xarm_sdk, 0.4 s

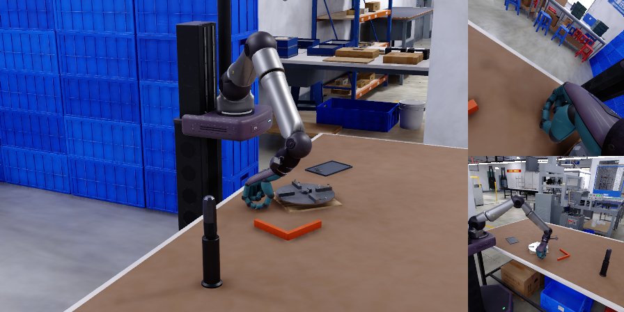R 338 -424 -1, -1 -11 -99, -100 1 1, 0, tips 18 39 106, 19 53 108, 7 44 71, -10 41 63, -21 39 57. Base. Camera 1054 -1987 682, -43 86 -29, 89 45 -1
arm.set_servo_cartesian([337.7, -423.9, -1.4, 179.6, -6.2, -90.3])
arm.set_gripper_position(0)
arm.move_thumb(17.8, 39.5, 106.1)
arm.move_index(19.1, 52.6, 107.8)
arm.move_middle(6.7, 43.8, 70.7)
arm.move_ring(-9.5, 41.1, 62.6)
arm.move_little(-21.4, 39.2, 56.9)
base.move(0.0, 0.0, 0.0)

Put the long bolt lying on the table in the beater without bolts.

arm.set_servo_cartesian([337.4, -424.2, 14.2, 179.6, -6.2, -90.4])
arm.move_thumb(18.2, 40.3, 105.9)
arm.move_index(19.5, 51.2, 107.2)
arm.move_middle(6.6, 43.7, 71.1)
arm.move_ring(-9.5, 41.2, 62.4)
arm.move_little(-21.2, 39.2, 56.7)
base.move(0.1, -0.1, 0.0)
